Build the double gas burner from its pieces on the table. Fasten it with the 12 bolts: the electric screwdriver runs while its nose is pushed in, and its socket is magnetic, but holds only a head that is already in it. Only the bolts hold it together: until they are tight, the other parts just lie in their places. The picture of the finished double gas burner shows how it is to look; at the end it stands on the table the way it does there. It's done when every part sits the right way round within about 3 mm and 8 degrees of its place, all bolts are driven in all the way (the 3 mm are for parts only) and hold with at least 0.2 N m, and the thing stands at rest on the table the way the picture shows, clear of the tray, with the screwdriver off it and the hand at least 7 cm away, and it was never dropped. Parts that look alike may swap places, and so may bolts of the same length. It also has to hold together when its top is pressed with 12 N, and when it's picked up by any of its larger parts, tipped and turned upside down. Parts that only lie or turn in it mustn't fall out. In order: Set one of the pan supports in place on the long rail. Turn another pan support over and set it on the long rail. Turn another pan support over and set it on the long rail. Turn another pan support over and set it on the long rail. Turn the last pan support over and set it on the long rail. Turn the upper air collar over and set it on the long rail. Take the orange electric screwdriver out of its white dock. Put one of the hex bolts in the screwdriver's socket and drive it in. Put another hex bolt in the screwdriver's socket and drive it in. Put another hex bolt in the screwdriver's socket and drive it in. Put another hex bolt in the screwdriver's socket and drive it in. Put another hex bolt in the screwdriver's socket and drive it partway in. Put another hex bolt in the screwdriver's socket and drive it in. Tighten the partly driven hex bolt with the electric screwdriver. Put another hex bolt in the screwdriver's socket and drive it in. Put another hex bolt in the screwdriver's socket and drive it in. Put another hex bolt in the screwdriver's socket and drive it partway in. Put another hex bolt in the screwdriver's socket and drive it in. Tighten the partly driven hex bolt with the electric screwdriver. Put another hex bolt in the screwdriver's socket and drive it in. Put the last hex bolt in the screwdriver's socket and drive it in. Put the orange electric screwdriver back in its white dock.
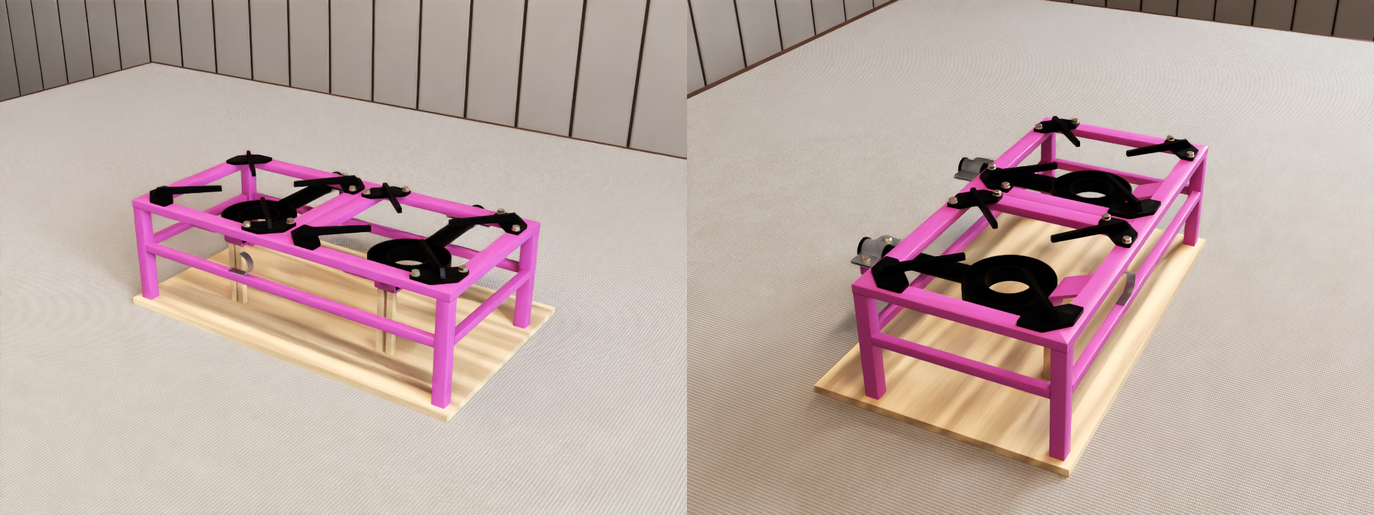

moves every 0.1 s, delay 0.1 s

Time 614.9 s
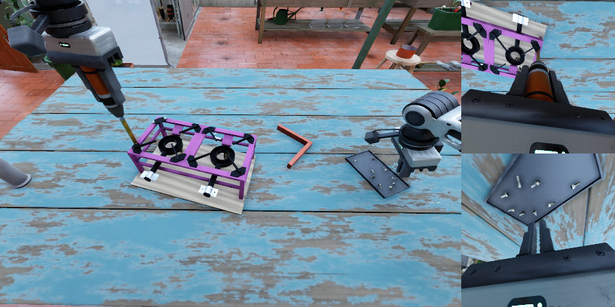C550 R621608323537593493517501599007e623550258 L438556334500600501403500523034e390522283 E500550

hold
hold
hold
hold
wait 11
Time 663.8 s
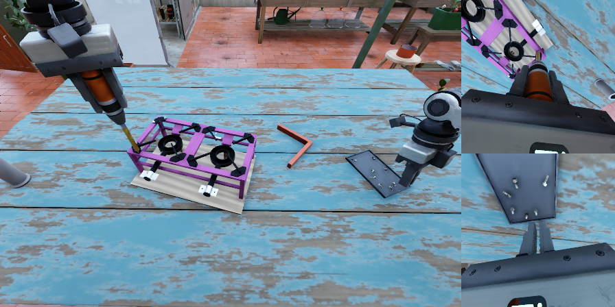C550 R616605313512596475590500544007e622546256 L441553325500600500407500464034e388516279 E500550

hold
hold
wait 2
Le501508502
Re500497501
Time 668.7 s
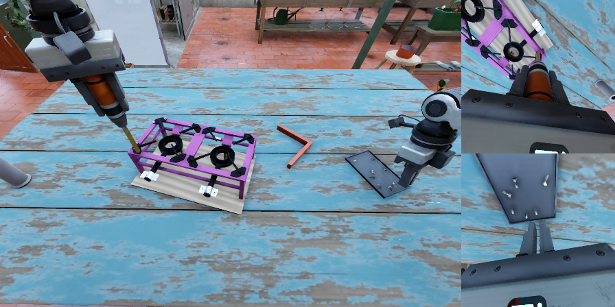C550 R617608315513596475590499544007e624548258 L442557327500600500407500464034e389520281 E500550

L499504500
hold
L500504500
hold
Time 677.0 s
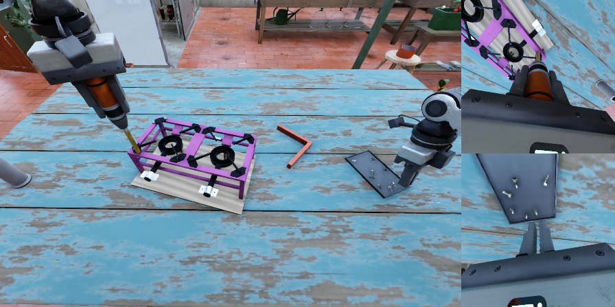C550 R617608315513596475590499544007e624548258 L442558327501600501407501464034e388521281 E500550

hold
hold
hold
hold
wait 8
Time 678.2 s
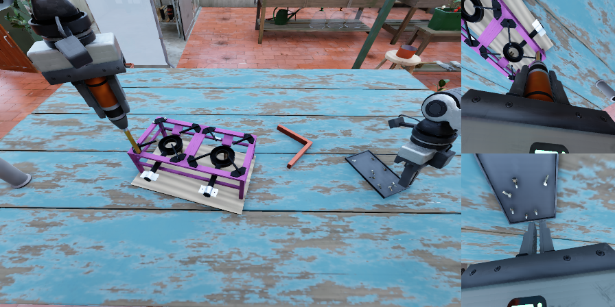C550 R617608315513596475590499544007e624548258 L442558327501600501407501464034e388521281 E500550

hold
hold
hold
hold
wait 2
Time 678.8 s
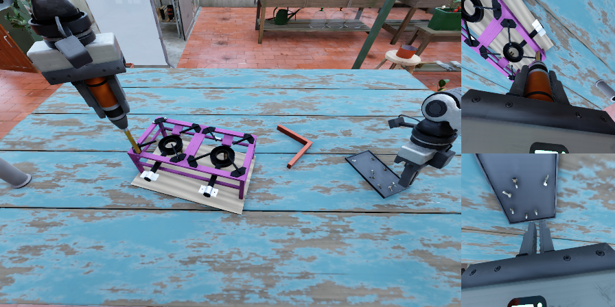C550 R617608315513596475590499544007e624548258 L442558327501600501407501464034e388521281 E500550

hold
hold
hold
hold
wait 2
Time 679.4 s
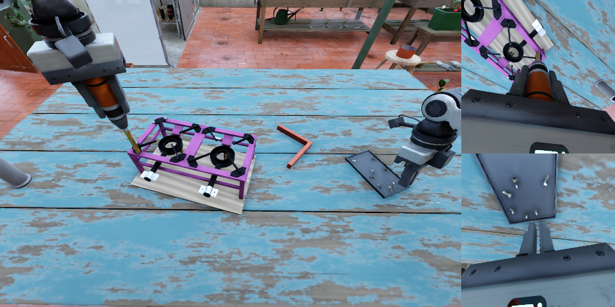C550 R617608315513596475590499544007e624548258 L442558327501600501407501464034e388521281 E500550

hold
hold
hold
hold
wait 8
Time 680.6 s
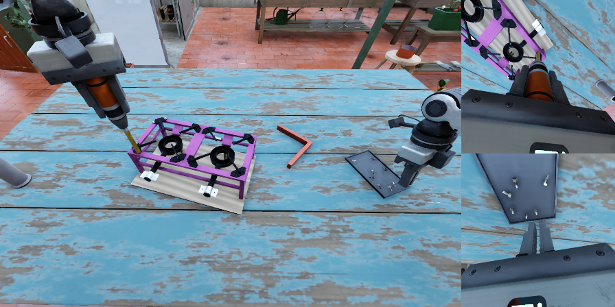C550 R617608315513596475590499544007e624548258 L442558327501600501407501464034e388521281 E500550

hold
hold
hold
hold
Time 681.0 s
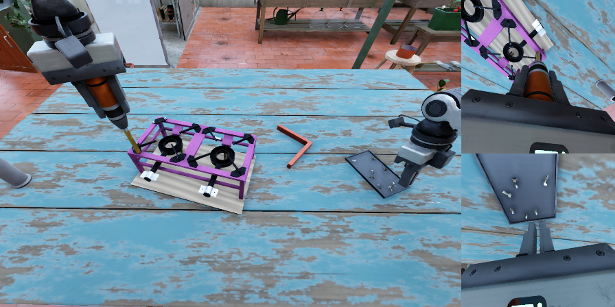C550 R617608315513596475590499544007e624548258 L442558327501600501407501464034e388521281 E500550

hold
hold
hold
hold
hold
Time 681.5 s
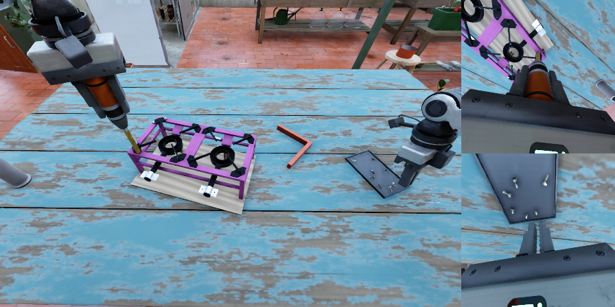C550 R617608315513596475590499544007e624548258 L442558327501600501407501464034e388521281 E500550

hold
hold
hold
hold
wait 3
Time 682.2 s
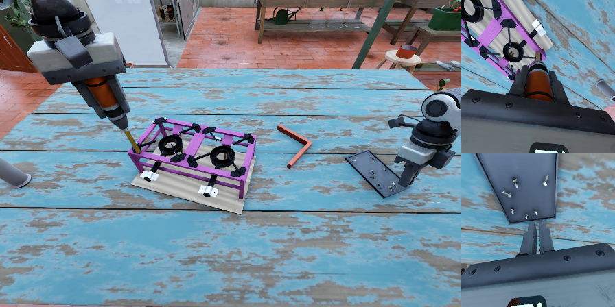C550 R617608315513596475590499544007e624548258 L442558327501600501407501464034e388521281 E500550

hold
hold
hold
hold
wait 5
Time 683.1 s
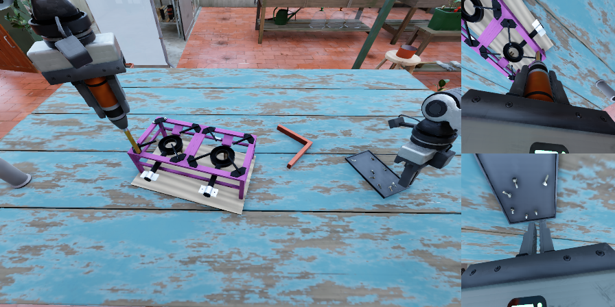C550 R617608315513596475590499544007e624548258 L442558327501600501407501464034e388521281 E500550

hold
hold
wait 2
R500502500499499500500 L500502500
R500504500497498499500 L500500500
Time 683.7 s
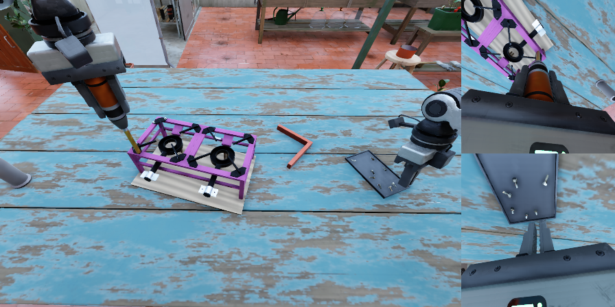C550 R617608315513596475590499544007e624548258 L442558327501600501407501464034e388521281 E500550

R501506501495496497500 L499497500
R501509501494495496500 L499494500
R500510501495496497500 L499489500
R500509500497497499500 L500482500
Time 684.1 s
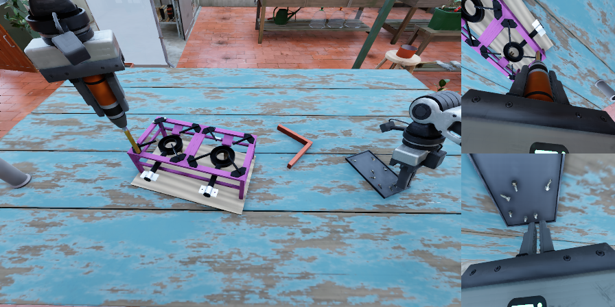C550 R617611315518593469587500549007e622550261 L442557327501600500407501464034e389520281 E500550

R501507500 L500481501
R500506500 L500485502
R500503500 L500490501
hold
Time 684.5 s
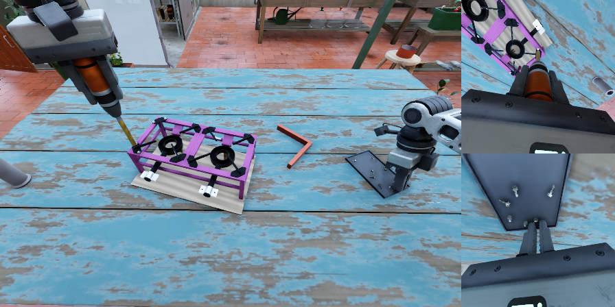C550 R617613315519593468586500551007e620552262 L442550327500600500407500464034e390518282 E500550

R500501500500500500493 L500498500
hold
hold
hold
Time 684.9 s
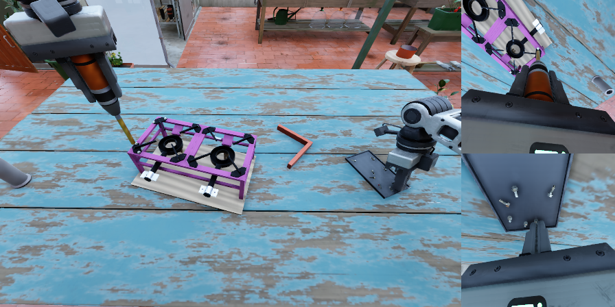C550 R617613315519593468586500551002e620552262 L442550327500600500407500464034e390518282 E500550

hold
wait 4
Re493518497 Le505526509
hold
hold
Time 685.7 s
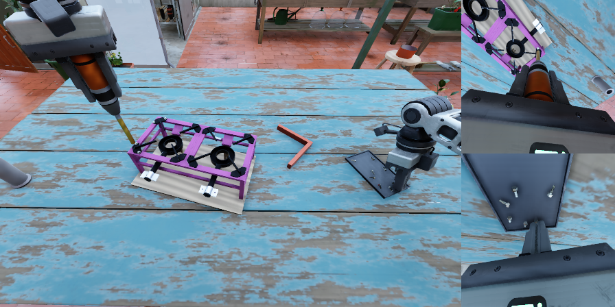C550 R617613315519593468586500551002e619555262 L442549327500600501407501464034e391521284 E500550

L500499500
L500498500
hold
hold
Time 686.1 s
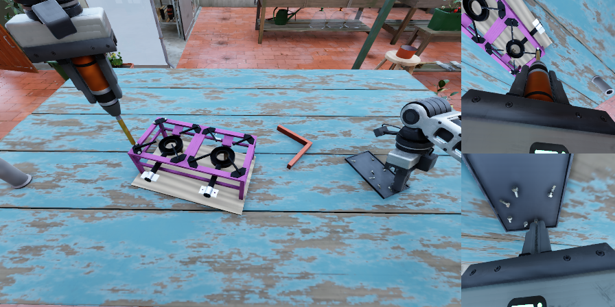C550 R617614315519593468586500551002e619557262 L442550327500600500407500464034e391525284 E500550

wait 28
L501499500
R500498499 L506499500500501500500
R499495499 L512499499500503500500e505495504
R492490500499497504500e501498502 L522499498500507500500e509488507
R483487501497494509500 L533498498500510500500e514482511
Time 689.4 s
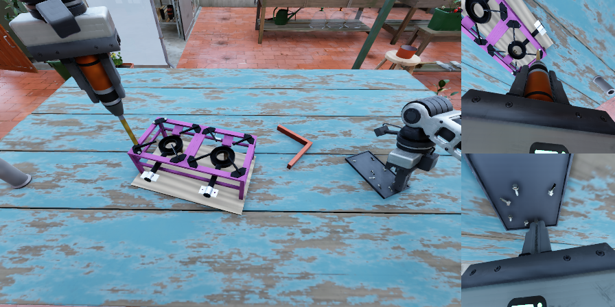C550 R617613315519593468586500551002e619557261 L444550327500600500406500466034e392524285 E500550

R470486502497489515500 L543498498500512500500e521476515
R458489503497485521500e497498508 L550499498500514500500e527474517
R449489504498482525500e498491510 L553497497500515500500e532477519
R444489504499480528500e498490511 L552496496500516500500
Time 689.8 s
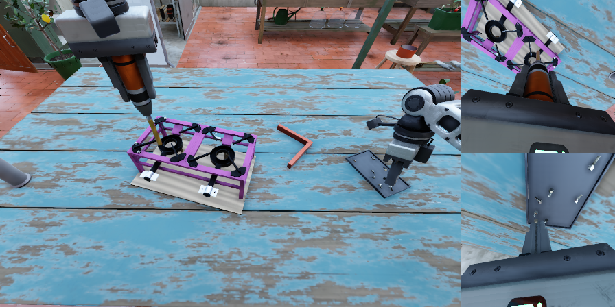C550 R604605314505594466575519563002e617553263 L460547325500600500402500482034e400512290 E500550

R441490503501480530500 L552497495500516499500
R440491503503481530500 L552498495500515499500
R440492504506481530500e491510507 L552498495500515499500
R441492504508481530500 L552498495500515500500
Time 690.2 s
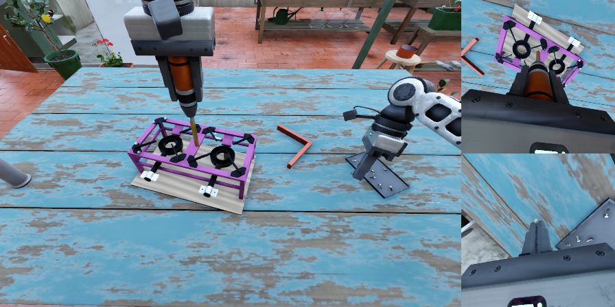C550 R580603317476590464540543581002e616555268 L484549324500600500400500505034e418510300 E500550

R442491504510482529500 L552497495500515500500
R442491503512483529500 L552497495501516500500e547494506
R442489503514485529500 L550498496501515499500
R443488502515486529500 L547499497500514499500
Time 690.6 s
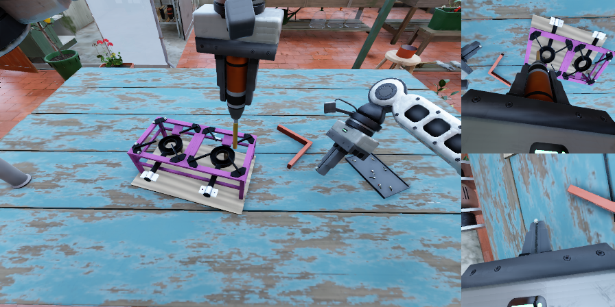C550 R555600319449579466498539592002e611561271 L506548322500600500404500528034e438508304 E500550

R448488503515488526500 L539501498500511500500
R454490504515490522500 L529504498501509500500
R466492504512493517500 L517505499
R477494502508496511500 L508504500500502499500
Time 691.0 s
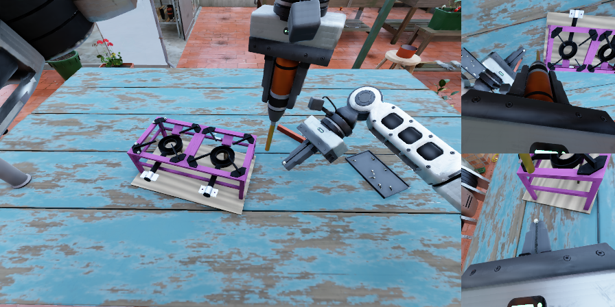C550 R533595320428562470470511595002e604569272 L523549321500600500410500545034e454508304 E500550

R488497501504499506500
L501499500500501500500
R500500500500500500500 L500499500
hold
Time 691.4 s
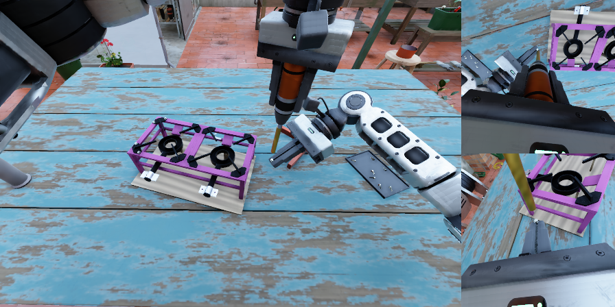C550 R526593321422556472466500594002e601572272 L525550321500600500412500547034e456509304 E500550

hold
hold
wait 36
L500504500
L501511499
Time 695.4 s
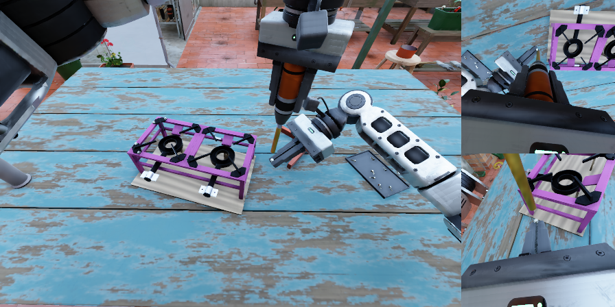C550 R527593321423556471466500594002e601572272 L525550321500600500412500547034e456509304 E500550

L501514499
L501512499
L501509500
L500506500
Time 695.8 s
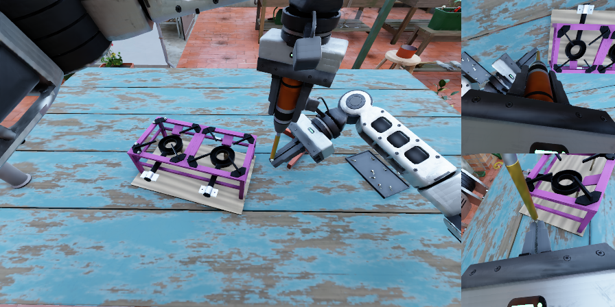C550 R527593321423556471466500594002e601572272 L526556321500600500412500547034e456512305 E500550

L500504499500501500500
L500503500500503500500
L500502500500506500500
R500498500 L500501500500509500500
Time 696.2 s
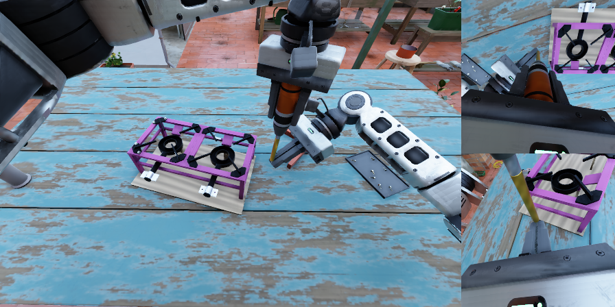C550 R527594321423557471466501594002e601572272 L526558321500600500413500550034e456513305 E500550

L500501500500511500500
L500501500500511500500
L500501500500511500500
L500501499500512500500
